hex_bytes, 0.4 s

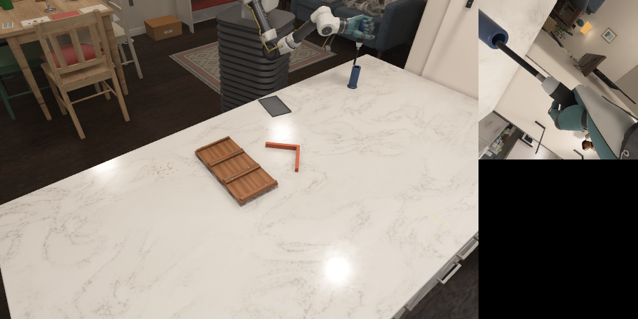R 581 555 1409, 83 4 -55, 54 9 83, 0, tips 35 62 104, 20 36 70, 5 35 70, -9 31 65, -23 36 55. Base. Camera 832, -1 67 74, 100 1 0

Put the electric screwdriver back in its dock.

92F8B3871800800800FFF8008008007F1800800800800800800800800800800800800800800
